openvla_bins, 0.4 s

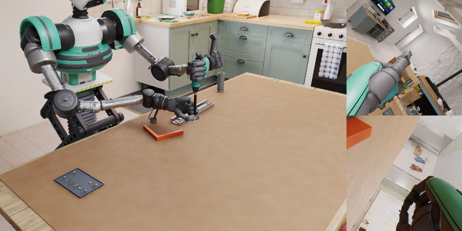R 89 16 1301, 57 50 -65, 82 -22 54, 0, tips 18 40 107, 19 52 108, 7 45 63, -10 43 56, -22 42 51. L 31 -185 1197, -94 11 -33, -35 -38 86, 0, tips 65 -96 79, 22 -49 84, 5 -47 84, -11 -42 81, -29 -54 80. Base. Camera 658, 1 -91 -41

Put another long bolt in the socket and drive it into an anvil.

129 123 127 128 124 126 0 128 128 128 128 128 128 128 128 128 128 128 128 128 128 128 128 128 128 128 128 128 0 128 128 128 128 128 128 128 128 128 128 128 128 128 128 128 128 128 128
